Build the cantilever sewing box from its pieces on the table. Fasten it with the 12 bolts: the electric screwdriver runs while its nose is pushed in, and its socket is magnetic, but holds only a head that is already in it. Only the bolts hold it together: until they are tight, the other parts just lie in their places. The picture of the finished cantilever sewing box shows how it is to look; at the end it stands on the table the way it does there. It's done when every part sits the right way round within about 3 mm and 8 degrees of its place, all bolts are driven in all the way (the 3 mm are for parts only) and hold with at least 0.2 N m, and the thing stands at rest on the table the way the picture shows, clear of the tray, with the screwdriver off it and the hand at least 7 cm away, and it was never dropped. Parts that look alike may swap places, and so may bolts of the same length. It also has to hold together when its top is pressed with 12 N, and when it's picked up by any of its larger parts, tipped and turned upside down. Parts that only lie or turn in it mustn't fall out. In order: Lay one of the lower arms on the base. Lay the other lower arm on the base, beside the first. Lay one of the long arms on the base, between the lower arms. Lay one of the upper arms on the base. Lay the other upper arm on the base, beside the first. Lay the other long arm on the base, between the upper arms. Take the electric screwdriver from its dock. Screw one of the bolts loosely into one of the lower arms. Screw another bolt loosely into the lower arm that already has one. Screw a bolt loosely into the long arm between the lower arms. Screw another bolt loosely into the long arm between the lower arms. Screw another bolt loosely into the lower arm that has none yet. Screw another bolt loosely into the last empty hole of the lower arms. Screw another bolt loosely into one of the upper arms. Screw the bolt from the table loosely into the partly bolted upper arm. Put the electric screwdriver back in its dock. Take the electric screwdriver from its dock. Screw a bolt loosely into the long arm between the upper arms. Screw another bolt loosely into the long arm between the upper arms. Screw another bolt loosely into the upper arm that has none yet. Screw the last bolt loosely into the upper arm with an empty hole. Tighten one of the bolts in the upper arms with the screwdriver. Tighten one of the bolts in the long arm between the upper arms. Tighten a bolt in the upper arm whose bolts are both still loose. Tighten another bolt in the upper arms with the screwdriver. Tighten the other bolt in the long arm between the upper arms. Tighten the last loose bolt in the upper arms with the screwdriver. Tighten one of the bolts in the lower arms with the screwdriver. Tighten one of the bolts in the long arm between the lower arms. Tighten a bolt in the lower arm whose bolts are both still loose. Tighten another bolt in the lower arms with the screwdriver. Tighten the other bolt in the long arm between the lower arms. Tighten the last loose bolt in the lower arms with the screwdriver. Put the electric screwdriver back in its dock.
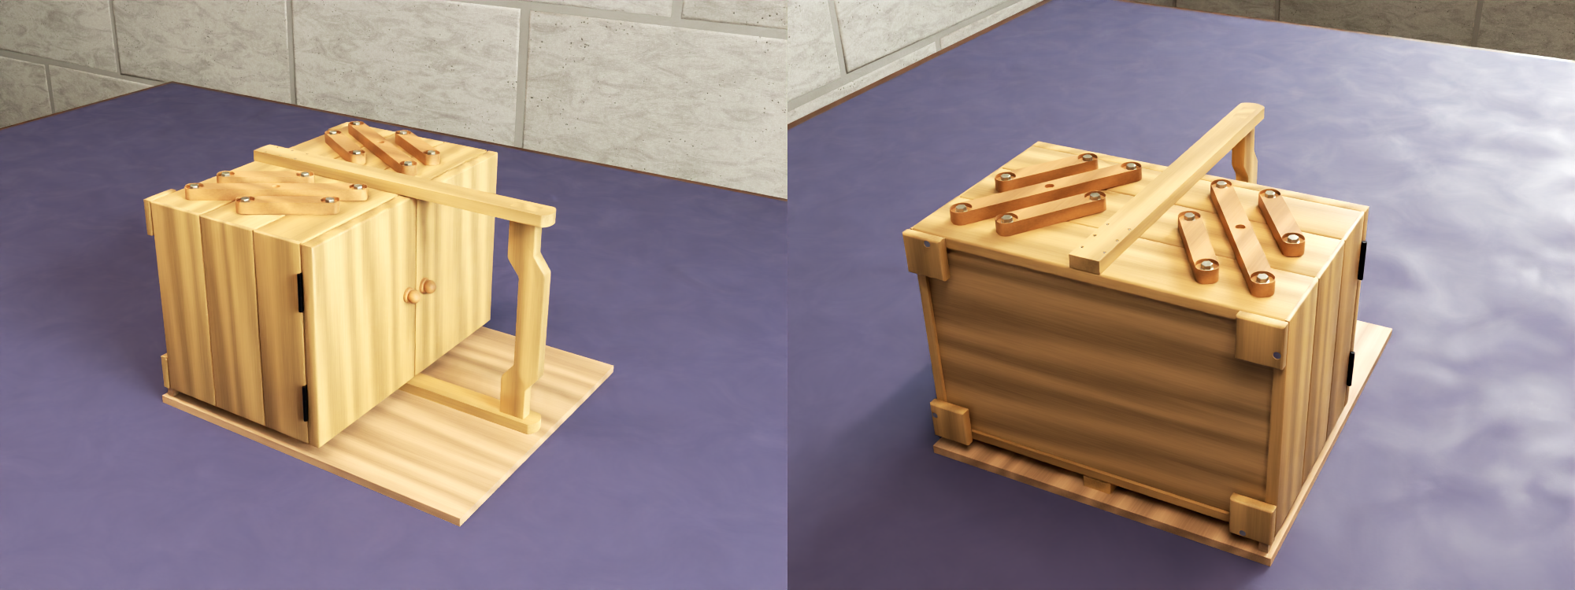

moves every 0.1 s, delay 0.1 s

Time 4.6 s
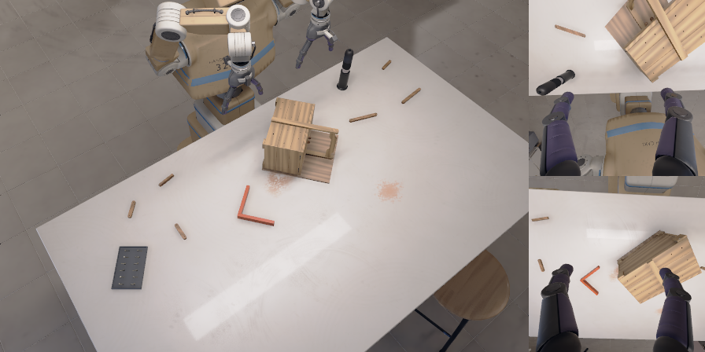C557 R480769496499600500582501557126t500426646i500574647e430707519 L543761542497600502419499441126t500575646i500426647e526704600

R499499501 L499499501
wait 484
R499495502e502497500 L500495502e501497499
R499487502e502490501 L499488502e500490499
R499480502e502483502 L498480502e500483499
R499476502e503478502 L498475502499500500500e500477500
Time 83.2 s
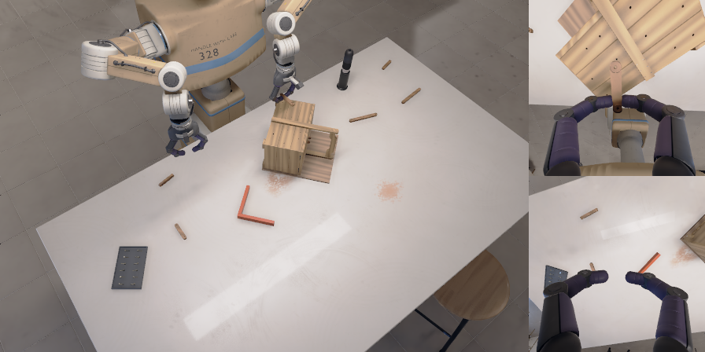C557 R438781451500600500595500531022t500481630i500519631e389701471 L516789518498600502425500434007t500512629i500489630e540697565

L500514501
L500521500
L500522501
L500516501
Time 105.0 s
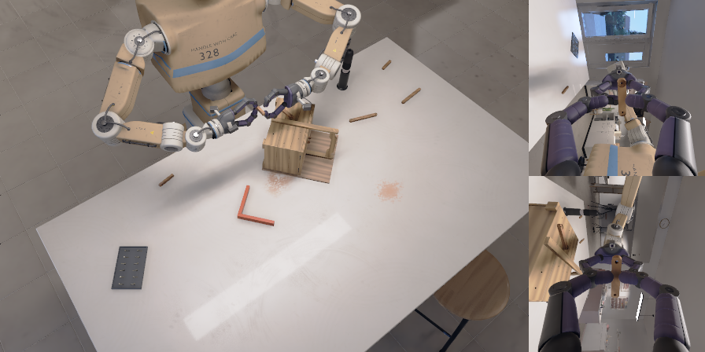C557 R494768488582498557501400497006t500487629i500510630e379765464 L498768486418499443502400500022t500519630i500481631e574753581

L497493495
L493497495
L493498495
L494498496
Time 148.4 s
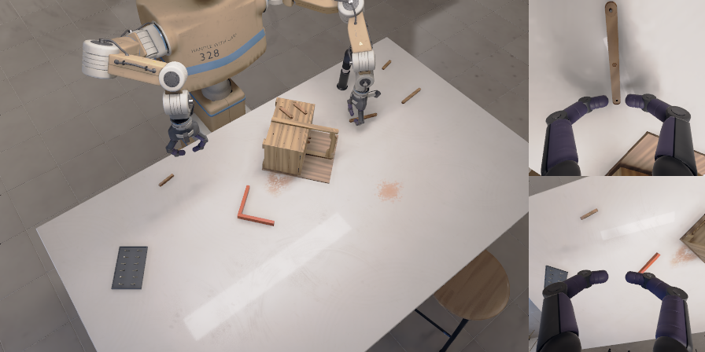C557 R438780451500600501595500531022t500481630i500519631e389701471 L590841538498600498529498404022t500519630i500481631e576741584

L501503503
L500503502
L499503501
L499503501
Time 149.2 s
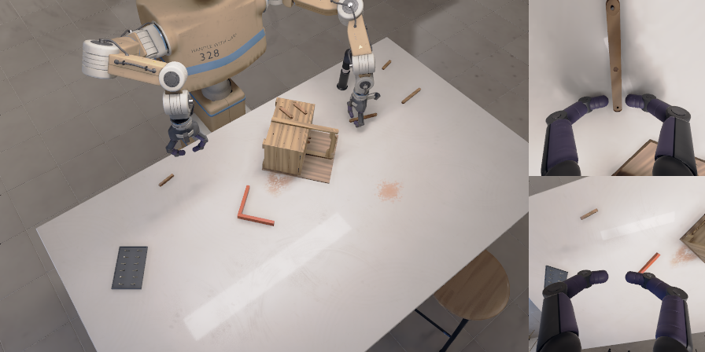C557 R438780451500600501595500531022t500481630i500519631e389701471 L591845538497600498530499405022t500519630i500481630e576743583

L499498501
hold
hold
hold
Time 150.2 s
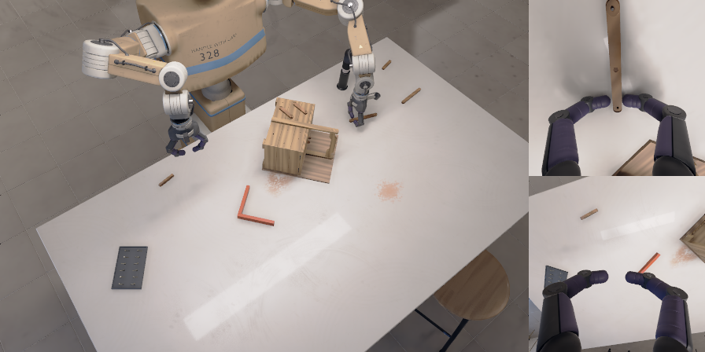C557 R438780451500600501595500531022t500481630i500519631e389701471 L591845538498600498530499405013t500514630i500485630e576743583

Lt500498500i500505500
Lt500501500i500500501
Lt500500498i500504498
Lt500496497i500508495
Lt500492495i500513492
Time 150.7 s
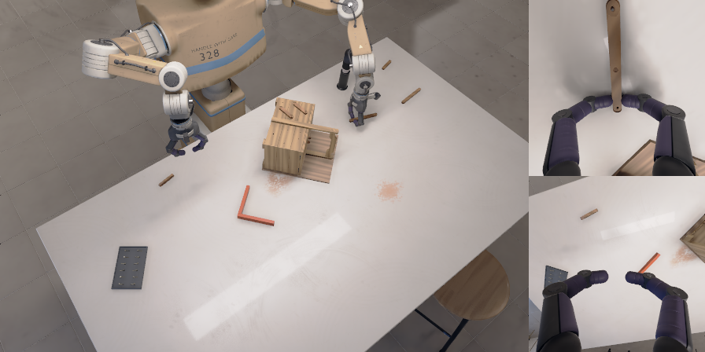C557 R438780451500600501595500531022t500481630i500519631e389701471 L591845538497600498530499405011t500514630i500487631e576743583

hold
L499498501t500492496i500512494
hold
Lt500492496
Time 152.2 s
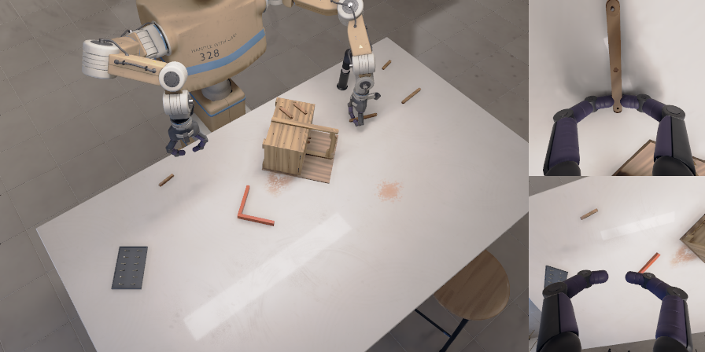C557 R438780451500600501595500531022t500481630i500519631e389701471 L591844538498600498530499405007t500513629i500489630e576743583

L497478501500501500500
L493468502500502501500
L483463503500507501500
L471462505501512500500
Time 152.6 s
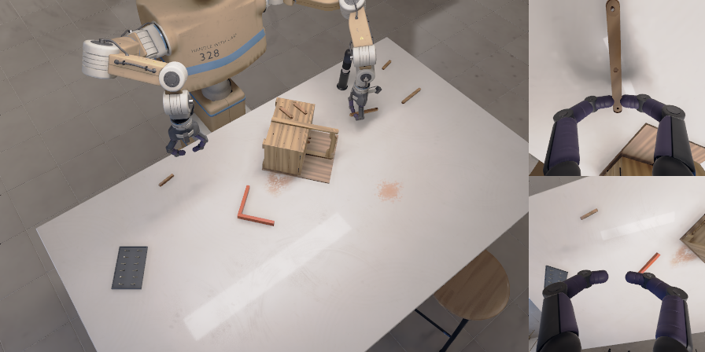C557 R438780451500600501595500531022t500481630i500519631e389701471 L589834539497600497527498404007t500513629i500489630e577737586

L465464507501515500500
L462465508501517501500
L460465510501518501500
L458465510501518501500i500513492
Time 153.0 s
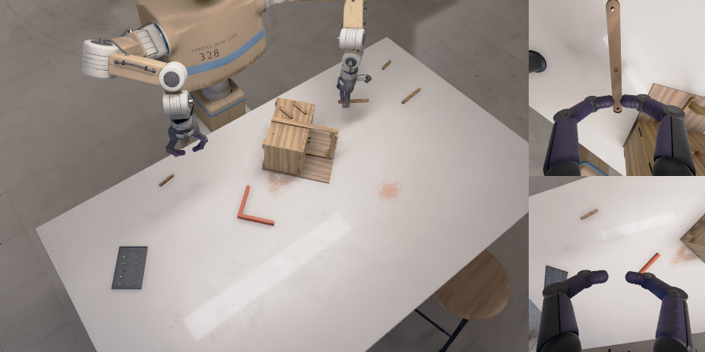C557 R438780451500600501595500531022t500481630i500519631e389701471 L574819542497600498504498400007t500513629i500489630e577727592

L458465509501518501500
L459465507501518501500e490472498
L458466503501518501500e484467493
L457469499501518501500
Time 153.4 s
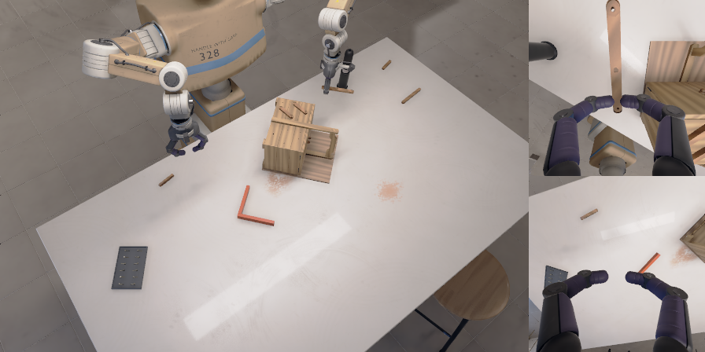C557 R438780451500600501595500531022t500481630i500519631e389701471 L556803546497600499477498403007t500513629i500489630e575716594

L456473493501519501500
L457477488501519501500
L457483481501519501500e476483470
L457488476501518501500
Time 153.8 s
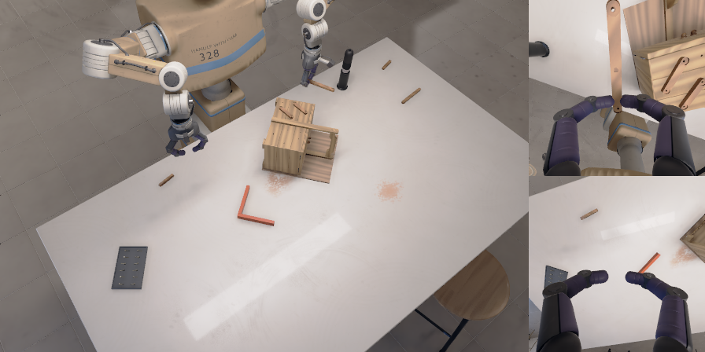C557 R438780451500600501595500531022t500481630i500519631e389701471 L536792541497600501447499415007t500512629i500489630e564704584

L457490473500518501500
L458493472500517501500
L467503477499513501500t500493496
L479515485499509501500
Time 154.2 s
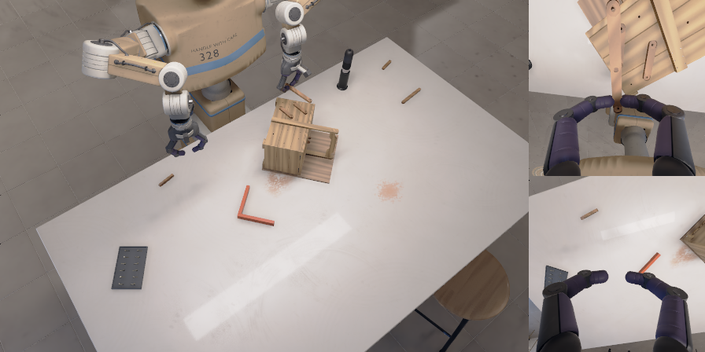C557 R438781451500600501595500531022t500481630i500519631e389701471 L520790530497600502430500429007t500512629i500489630e554701573

L491518493
L498514499
L500507502499500500500
hold
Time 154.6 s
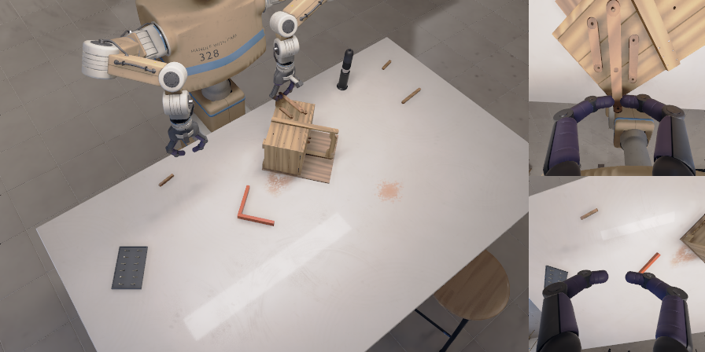C557 R438781451500600501595500531022t500481630i500519631e389701471 L516797527497600502426499433007t500513629i500489630e550705566

hold
hold
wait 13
Lt500493497
hold
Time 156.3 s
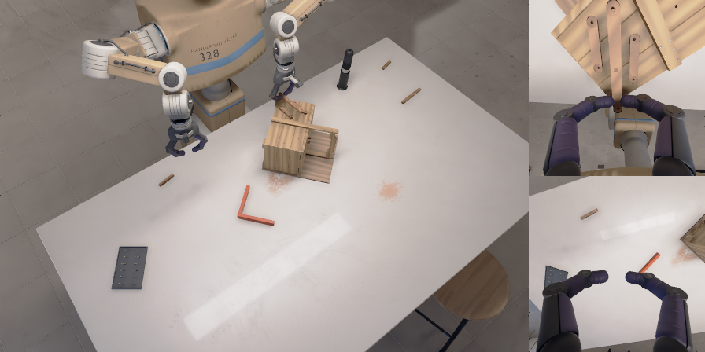C557 R438781451500600501595500531022t500481630i500519631e389701471 L516797527497600502426499433007t500513629i500489630e550705565

hold
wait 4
L500500501
L500504501499500499500
L500507501
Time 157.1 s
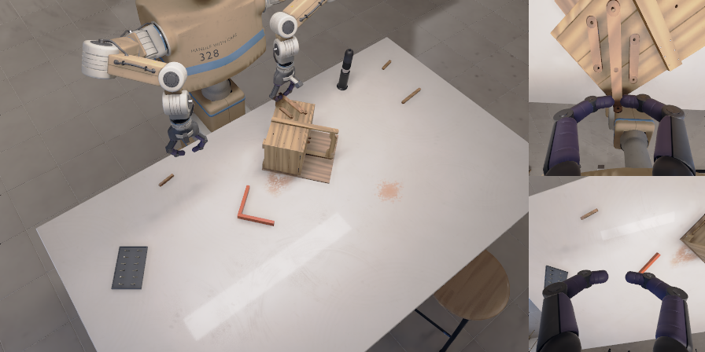C557 R438781451500600501595500531022t500481630i500519631e389701471 L516798527498600501426499433007t500513629i500489630e550706565

L500507502499500499500
L501507502
L500506502
L500505502
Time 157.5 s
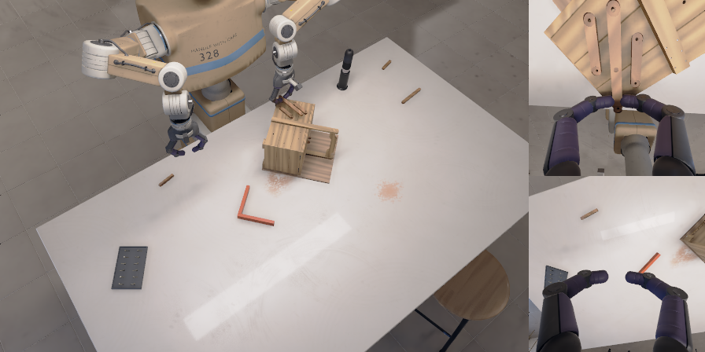C557 R438781451500600501595500531022t500481630i500519631e389701471 L516801527498600501426499433007t500513629i500489630e550708564

L500505502
L500504502t500495498i500509495
L500503502t500499499i500502499
L500502502t500501500i500499500
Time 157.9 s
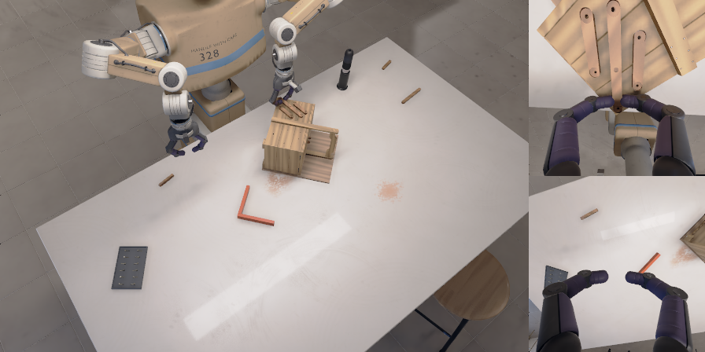C557 R438781451500600501595500531022t500481630i500519631e389701471 L516804527498600501426499433007t500513630i500489630e550709563

L500502502
Lt500501500i500499500
L500500502t500503500i500497500
L500501502
Lt500503500i500497500
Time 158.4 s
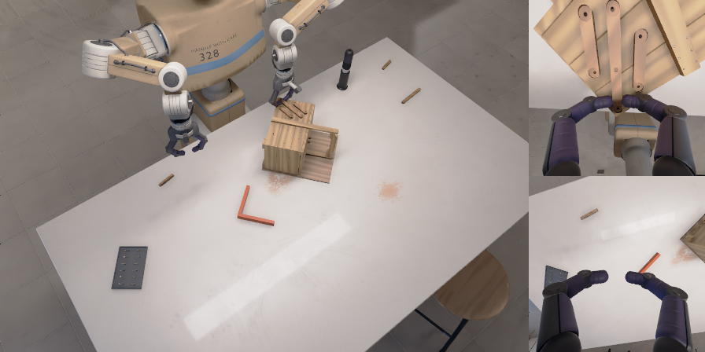C557 R438781451500600501595500531022t500481630i500519631e389701471 L516805527499600500426499433011t500515629i500487630e551710563

L500500501t500503501i500497501
L500499501t500503501
L499499502i500497501
L497499504t500502501i500498501
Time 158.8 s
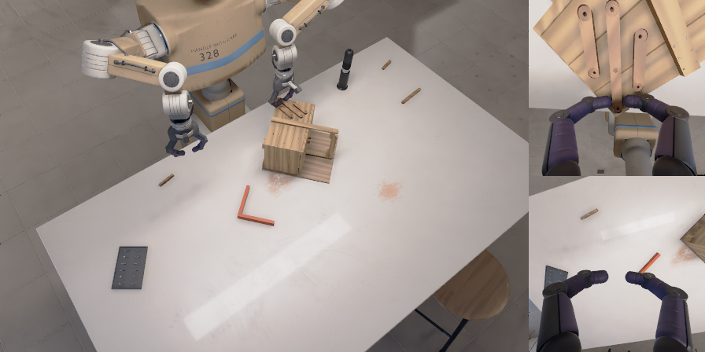C557 R438781451500600501595500531022t500481630i500519631e389701471 L516805527498600500426499433016t500517629i500485629e551710563

L495499506i500498501
L493499509
L492500511t500500501i500499501
L492500510i500500501e498497500
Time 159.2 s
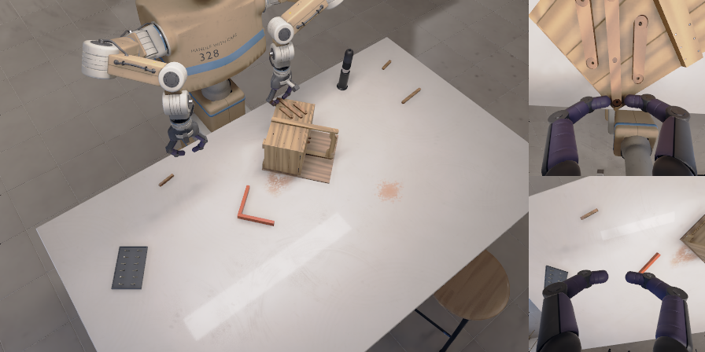C557 R438781451500600501595500531022t500481630i500519631e389701471 L514805530499600500426499433018t500518629i500484630e550710563

L494499508t500495501i500504501
L496499506
L498500504t500496500i500505500
L500500502t500497500i500504500
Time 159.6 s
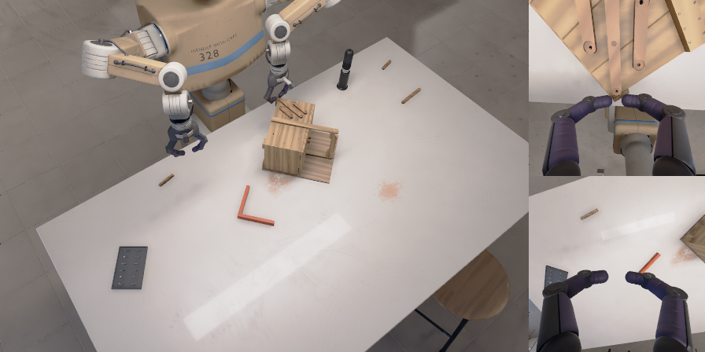C557 R438781451500600501595500531022t500481630i500519631e389701471 L511805532499600500426499433009t500513630i500487630e549708563

L501500500t500497500
L502500499t500501500i500501500
L503499498t500498499i500506498
L505499497t500498498i500506497
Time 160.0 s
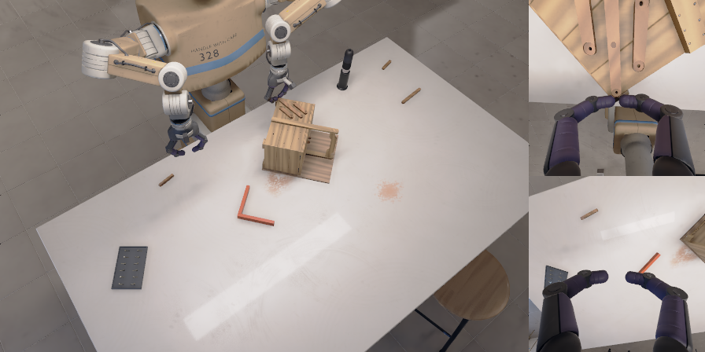C557 R438781451500600501595500531022t500481630i500519631e389701471 L512805532498600500426499433005t500512629i500490630e549709563

L505499497t500496498i500507497
L504499497t500497499
L504499498i500502500
L503499499t500499501i500499501
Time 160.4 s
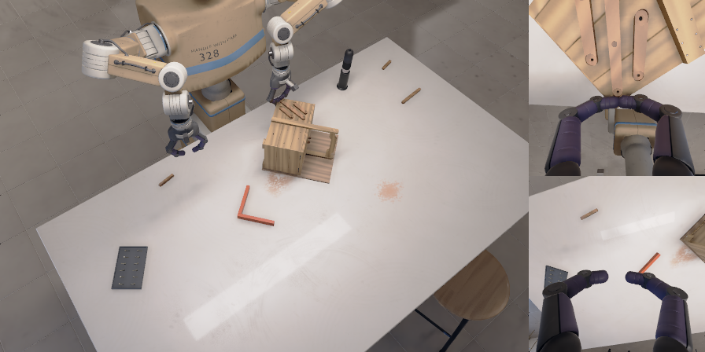C557 R438781451500600501595500531022t500481630i500519631e389701471 L514805530498600501426499433000t500508628i500496628e550709563

L502499499t500502502i500494503
hold
L500499502
hold
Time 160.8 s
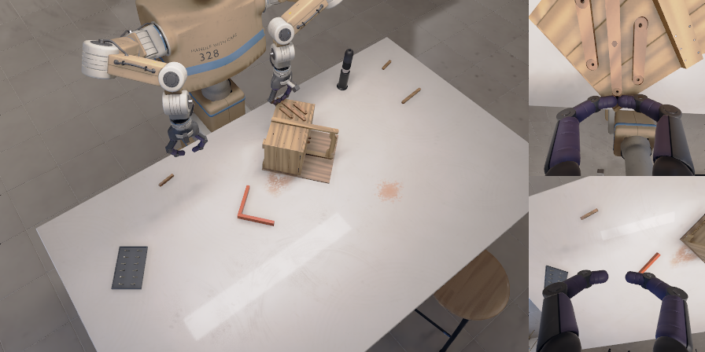C557 R438781451500600501595500531022t500481630i500519631e389701471 L514805529498600500426499433001t500509629i500492630e550709563

Lt500501501
Li500498501
Lt500501502
Li500498502
hold
L499499501
L499498501t500502501
hold
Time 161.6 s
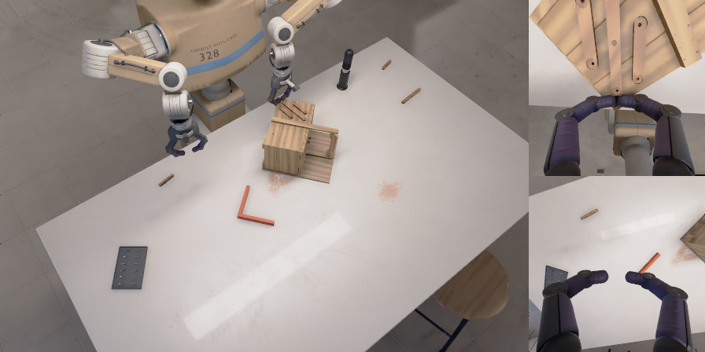C557 R438781451500600501595500531022t500481630i500519631e389701471 L514804529498600500426499433004t500510631i500490631e550709563

Lt500501500
hold
Lt500499500i500500499
Lt500499499
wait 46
R498501503500497500500t500493501i500507500 L500496502
R495505504500492500500 L499491503
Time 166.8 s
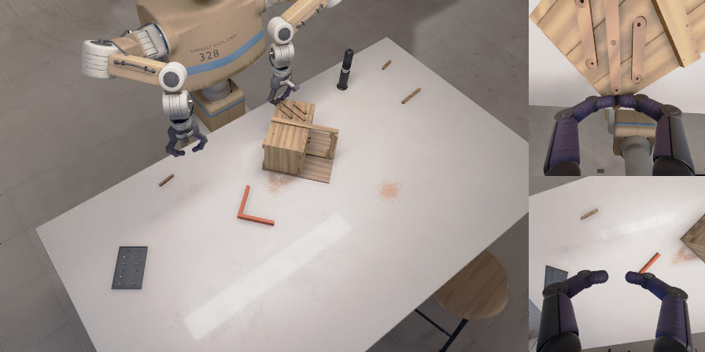C557 R438781451500600501595500532022t500480630i500519631e389701471 L514804529498600500426499433003t500510630i500490630e550709563

R490513506500482500500 L500482504500499500500
R484521509500472500500t500498500 L502472506500498500500t500502500i500499500
R479528511499464500500 L512469509500494500500t500510500i500491500
R478531512499459500500 L525472512500489500500t500509500
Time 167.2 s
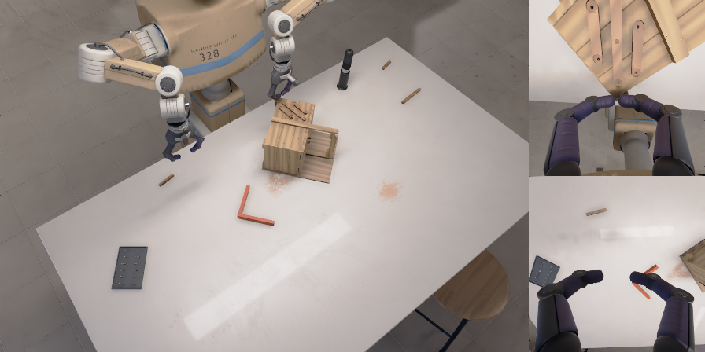C557 R434787452500600501583500555035t500474631i500526631e385704470 L514797530498600500427499432004t500510630i500490630e550704566

R477533513500457500500 L535475514500486501500
R475535513500455500500 L541477515501484501500
R474534513500456500500e478528494 L543482516501483500500e512489532
R474533512500457500500 L543486516501483500500
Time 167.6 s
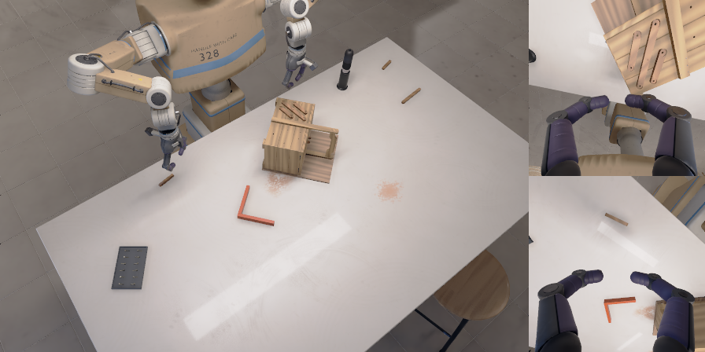C557 R424802457500600500533500594036t500474631i500526631e376712468 L528786535497600500442498419021t500519630i500481631e558700580

R473534512500456500500 L543488516500482500500e510496528
R474535512500456500500e479532499 L543491516500482499500
R476536512499458500500e479537500 L543495516501483499500e505497520
R479536511499462500500 L542500516501483500500
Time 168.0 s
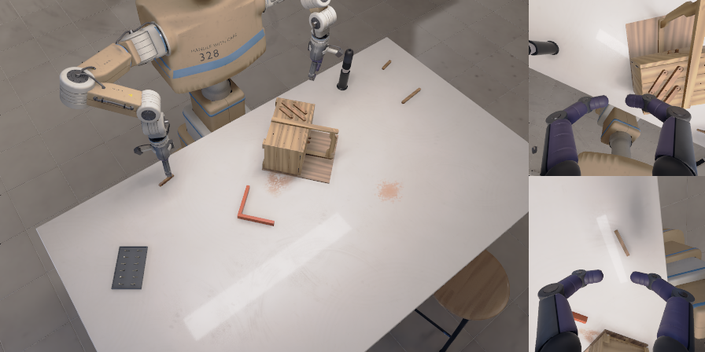C557 R414818462500600500467500595036t500474631i500526631e366726467 L547781541497600499466498406022t500519630i500481631e563698594

R484533509499472500500e490527501 L539503515500485499500
R492528505499485500500 L535503512500487499500
R496522502499494500500e500516499 L527502509500490499500
R498516501 L518501507500493499500e501502502
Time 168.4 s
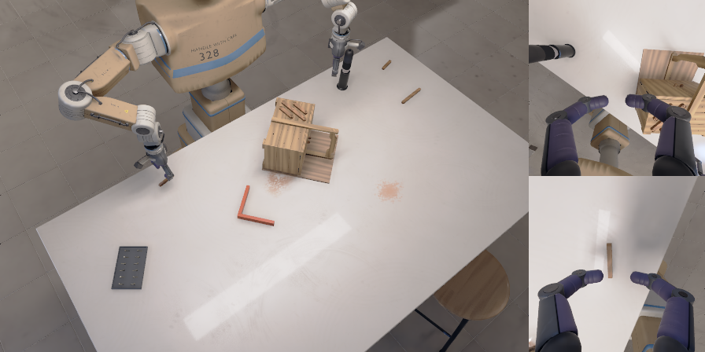C557 R408833466499600499432500573036t500474631i500526631e361737467 L564782546497600499488499401022t500519630i500481631e567699601

R499508501e500508500 L509499504
R500502501500500499500 L502498502500499499500e500497496
Re499504500
hold
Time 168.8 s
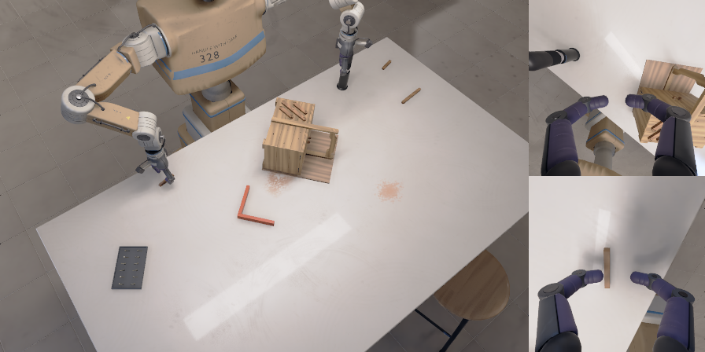C557 R408838466500600499430501572036t500474631i500526631e361740467 L570782548497600499495499400022t500519630i500481631e567700602

L500501501
hold
hold
hold
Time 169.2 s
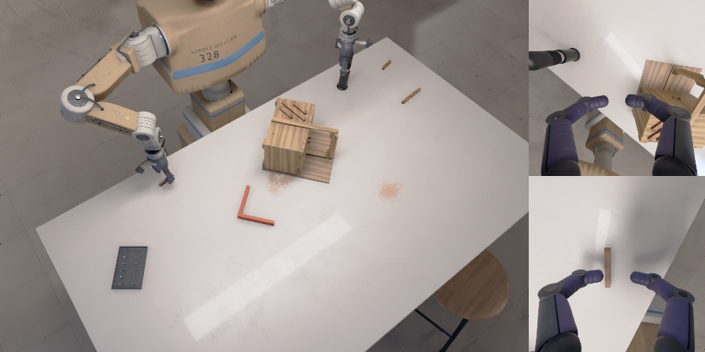C557 R408839466500600499430501572036t500474631i500526631e360741467 L570782548498600499495499400022t500519630i500481631e567701602

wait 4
R500499501
R501501500
R502503499500499500500
R501504500e503506498
R500504502
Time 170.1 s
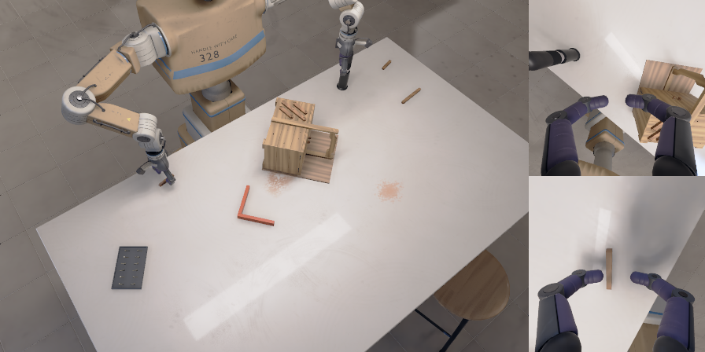C557 R408840465500600499430500571036t500474631i500526631e361742467 L570782548498600499495499400022t500519630i500481631e567701602

R499502502
R498499502
R497499503
R497499503
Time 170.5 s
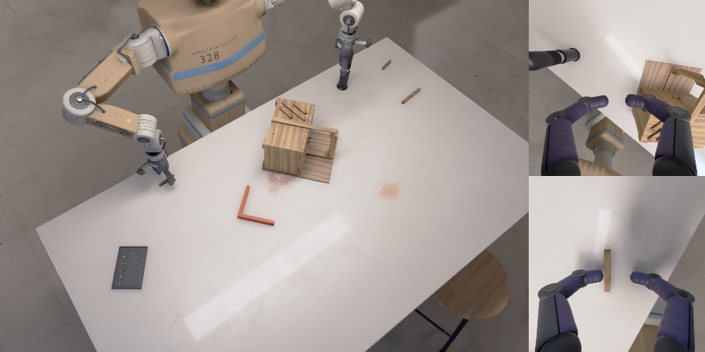C557 R408841466500600499430501571036t500474631i500526631e361743467 L570782548498600499495499400022t500519630i500481631e567701602

R496499504
R496498504
R497498504
R498499503
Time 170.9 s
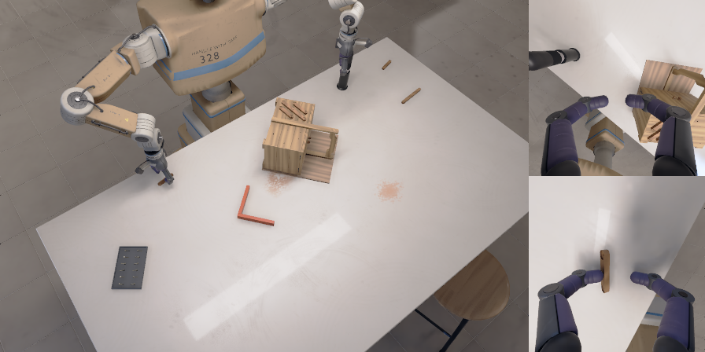C557 R406841467500600499430501571036t500474631i500526631e359744468 L570782548498600499495499400022t500519630i500481631e567701602

hold
hold
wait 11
R499498500t500502499i500499499
R499498498t500505498i500494498
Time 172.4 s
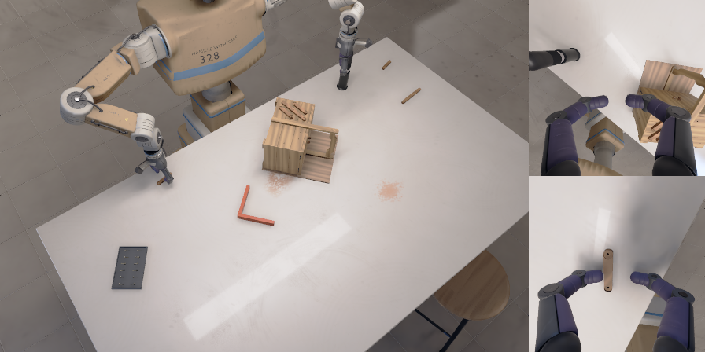C557 R406841467500600499430501571036t500474631i500526631e359744468 L570782548498600499495499400022t500519630i500481631e567701602

R500499496t500508497i500489496
R500499495t500510496i500486494
R500498495t500508497i500489495
R500498495t500506499i500493498
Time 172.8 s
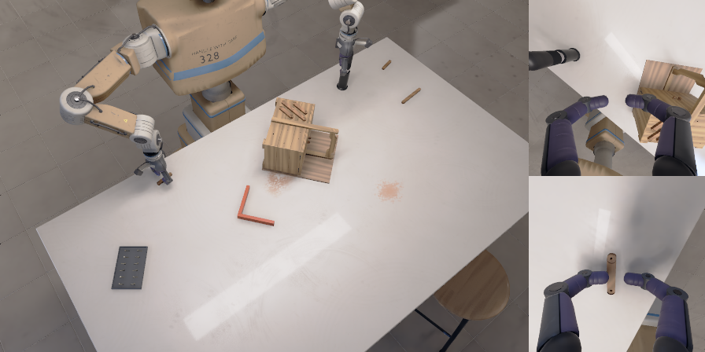C557 R406841465500600499430501571015t500483627i500515626e359744468 L570782548498600499495499400022t500519630i500481631e567701602

R499499495t500494504i500508505e500503500
R499499495
R500499496
R500500498
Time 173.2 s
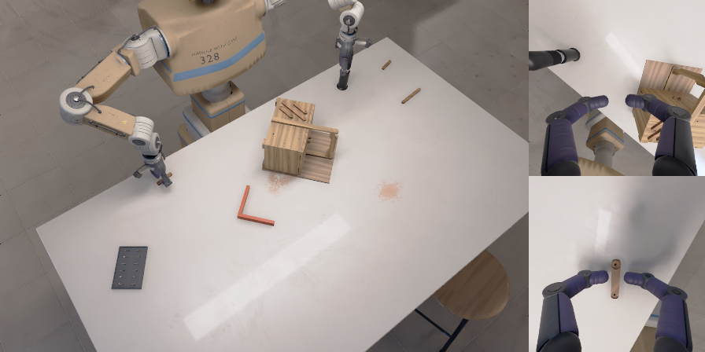C557 R405841462500600499430501571022t500480630i500519629e358744468 L570782548498600499495499400022t500519630i500481631e567702602

R500502500
R500503501
R499503502
R499503502
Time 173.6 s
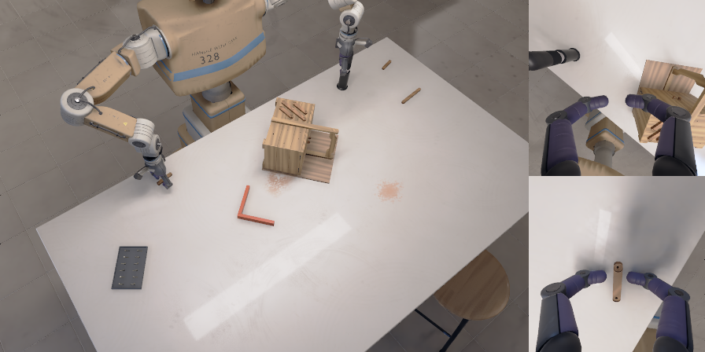C557 R405843462500600499430501571026t500478630i500521630e359745468 L570782548498600499495499400022t500519630i500481631e567702602

R500503501
R500499501
hold
hold
hold
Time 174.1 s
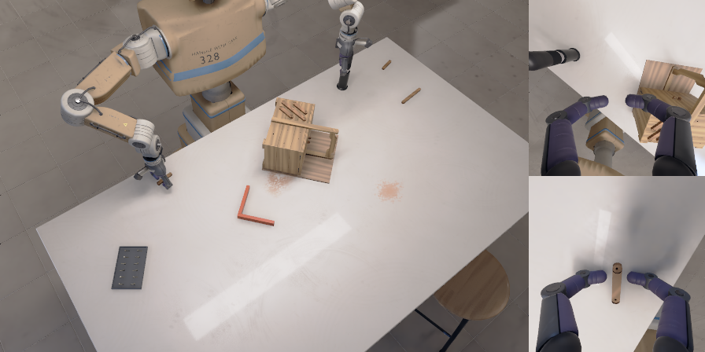C557 R405843462500600499430501571026t500478630i500521630e359745468 L570782548498600499495499400022t500519630i500481631e567702602

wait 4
R500499501t500503500i500499500
R500500501t500507500i500495500
Rt500506500
hold
Ri500496501
Rt500501501i500496501
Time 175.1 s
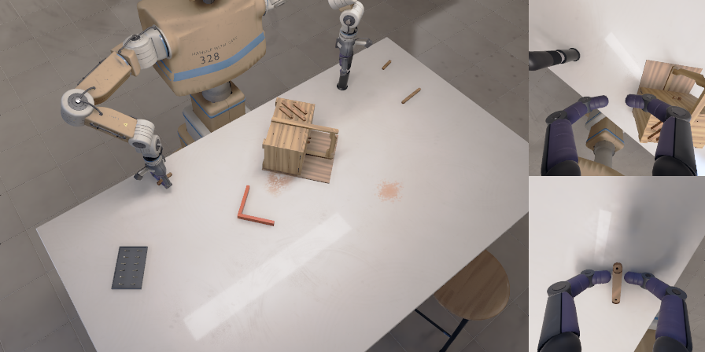C557 R405844462500600499430501571016t500484630i500517630e359745468 L570782548497600499495499400022t500519630i500481631e567702602

Rt500497500i500496500
Ri500495500
Rt500497500i500495500
hold
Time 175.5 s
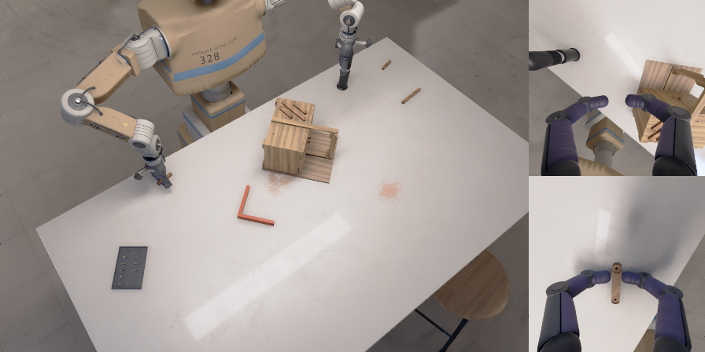C557 R405844462500600499430501571013t500483629i500512630e359745468 L570782548497600499495499400022t500519630i500481631e567702602

Ri500496501
Ri500496501
Rt500501500i500500501
Rt500505499i500496498
Rt500508496i500491494
